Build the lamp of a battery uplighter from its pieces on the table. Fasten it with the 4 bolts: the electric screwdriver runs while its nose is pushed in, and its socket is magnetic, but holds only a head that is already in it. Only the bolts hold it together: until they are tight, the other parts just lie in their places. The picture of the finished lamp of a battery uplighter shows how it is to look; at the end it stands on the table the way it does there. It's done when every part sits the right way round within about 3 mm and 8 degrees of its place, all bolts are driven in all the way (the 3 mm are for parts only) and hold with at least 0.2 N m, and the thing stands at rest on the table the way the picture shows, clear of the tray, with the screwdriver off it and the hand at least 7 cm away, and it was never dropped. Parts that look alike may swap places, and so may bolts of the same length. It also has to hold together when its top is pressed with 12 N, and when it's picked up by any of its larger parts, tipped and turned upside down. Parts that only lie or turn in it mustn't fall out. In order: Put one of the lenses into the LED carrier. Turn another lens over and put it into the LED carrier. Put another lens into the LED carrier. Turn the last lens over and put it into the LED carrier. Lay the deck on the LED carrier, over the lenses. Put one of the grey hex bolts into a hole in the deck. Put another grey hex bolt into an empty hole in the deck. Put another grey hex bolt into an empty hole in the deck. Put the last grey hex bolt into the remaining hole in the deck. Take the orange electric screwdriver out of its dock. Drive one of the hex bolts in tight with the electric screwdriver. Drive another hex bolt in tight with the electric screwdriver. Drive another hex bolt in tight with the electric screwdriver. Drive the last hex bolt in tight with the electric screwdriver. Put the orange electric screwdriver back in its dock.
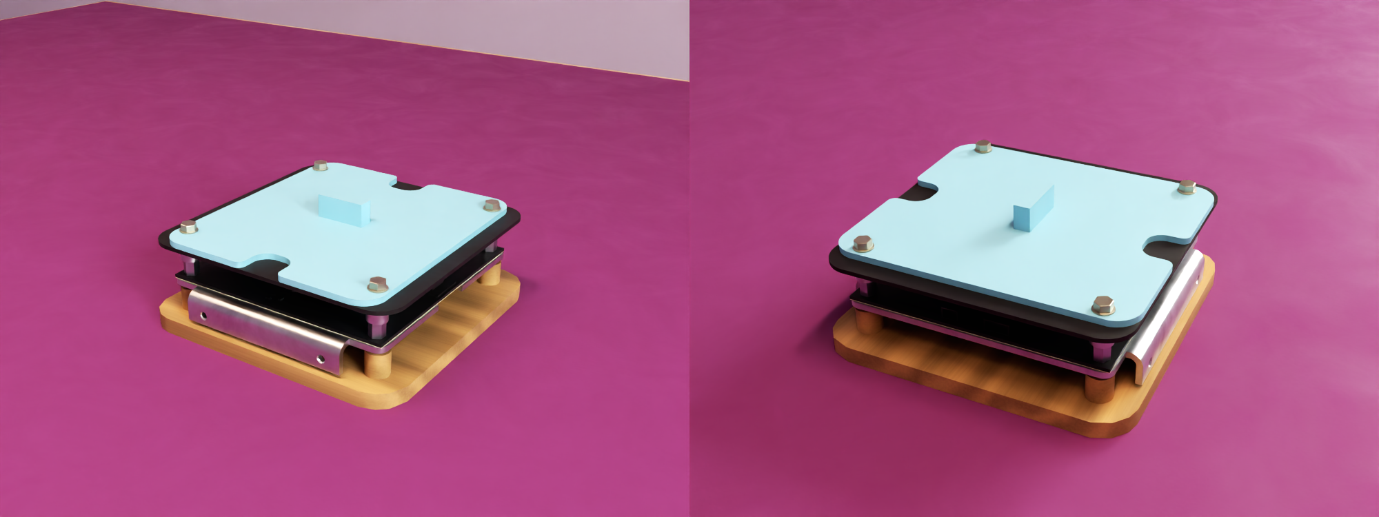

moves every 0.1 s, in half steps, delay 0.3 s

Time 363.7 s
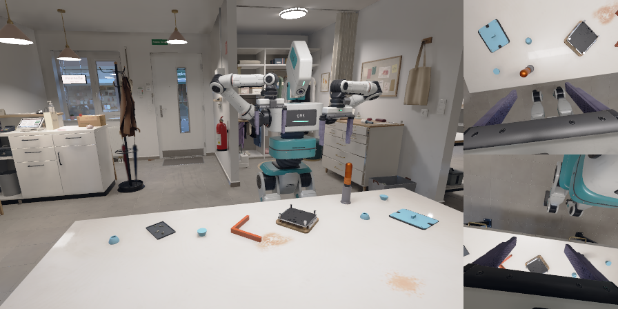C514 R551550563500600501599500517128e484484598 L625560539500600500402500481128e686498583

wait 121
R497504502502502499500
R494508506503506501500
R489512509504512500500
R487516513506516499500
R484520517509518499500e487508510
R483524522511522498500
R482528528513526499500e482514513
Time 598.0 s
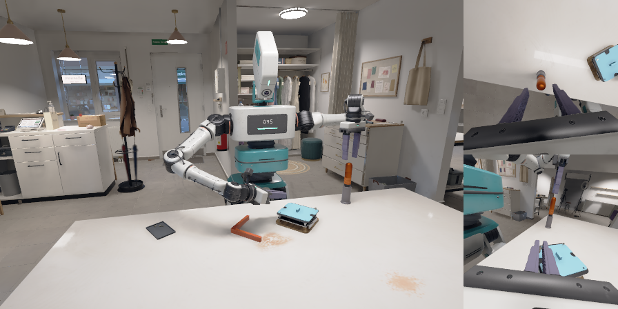C514 R559608501583527549550501414009e440568502 L642577534500600500414500449064e676535595

R523524514
R512518509
hold
hold
hold
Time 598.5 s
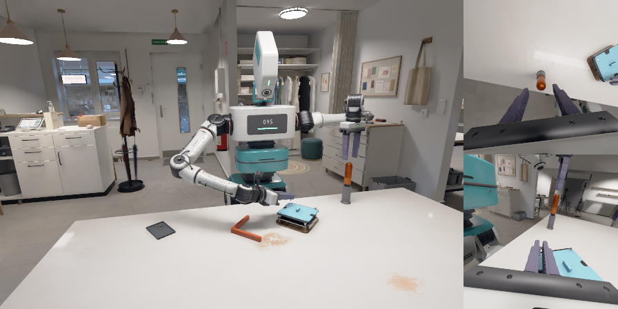C514 R569614508583527549551501414009e446573501 L642577534500600500414500449064e676535595

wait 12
R500502500
R502504499
R502504499
R502504499
R503504501
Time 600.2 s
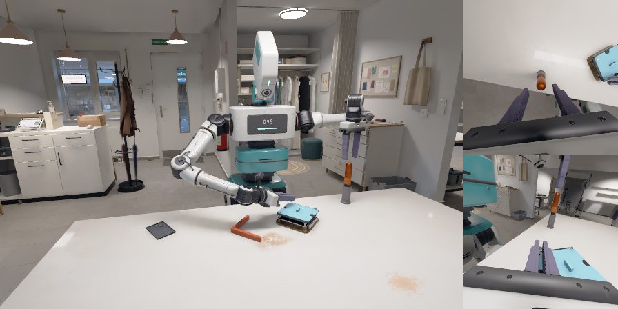C514 R569615508583527549550501414009e446574501 L642577534500600500414500449064e676535595

R501504502
hold
R498504501
R499504498
R499504498
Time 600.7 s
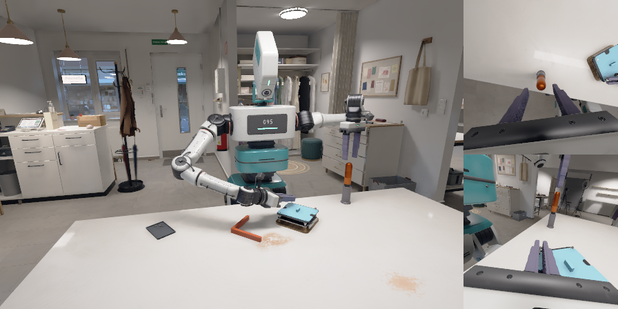C514 R570615508583527549550501414009e447574502 L642577534500600500414500449064e676535595

R500504500
R500506500
hold
hold
hold
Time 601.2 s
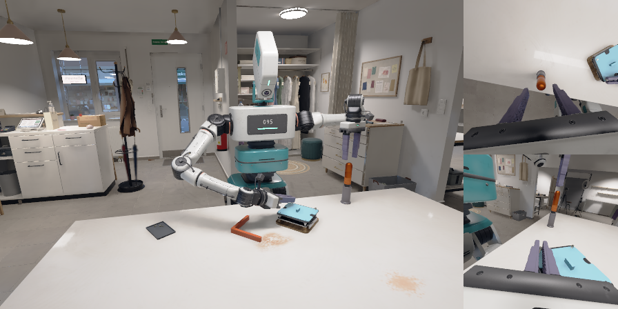C514 R569617508583527549550501414009e447575502 L642577534500600500414500449064e676535595

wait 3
R500502500
R500504500
R498506501
R500506500
hold
R501502502
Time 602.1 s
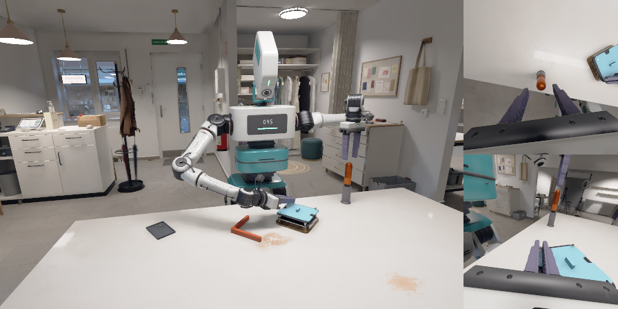C514 R569618508583527549550501414009e447575502 L642577534500600500414500449064e676535595

hold
hold
hold
hold
R500500500500500500515
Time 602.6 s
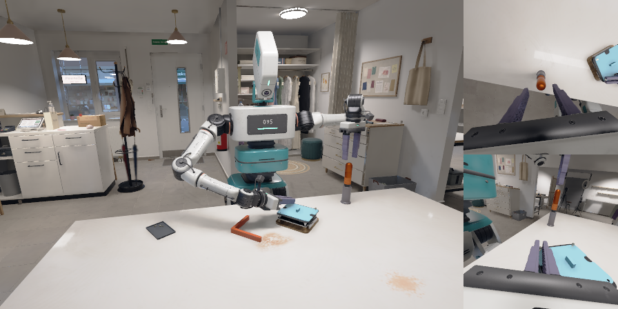C514 R569618508583527549550501414009e447576502 L642577534500600500414500449064e676535595

R500500500500500500509
hold
hold
hold
hold
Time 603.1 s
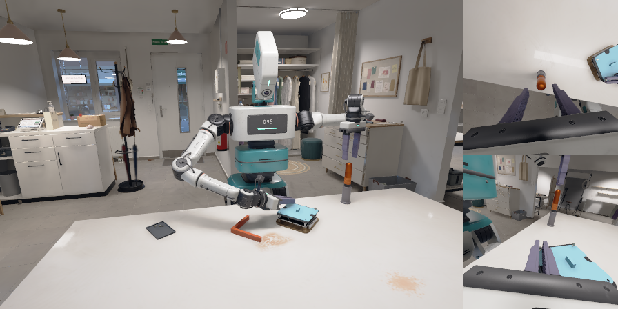C514 R569618508583527549550501414024e447576502 L642577534500600500414500449064e676535595

hold
hold
hold
hold
hold
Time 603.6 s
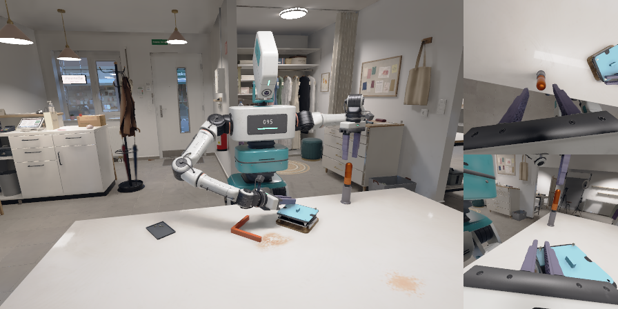C514 R569618508583527549550501414018e447576502 L642577534500600500414500449064e676535595

hold
hold
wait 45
R502486499496498500500
R500466500490496499500
R492450498479494497500
